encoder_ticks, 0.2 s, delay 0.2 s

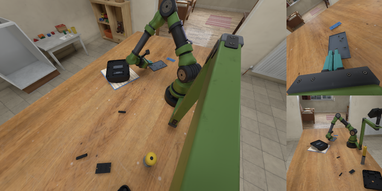R joints 39 49 46 120 139 -117 -142, 296 -179 59, -27 -81 -52, -89 41 -19, 6. Camera 16 436 537, 29 -51 -81, -87 -49 0
2496,2603,2575,3416,3633,719,432,6

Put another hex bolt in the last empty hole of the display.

2464,2573,2596,3345,3701,754,530,0
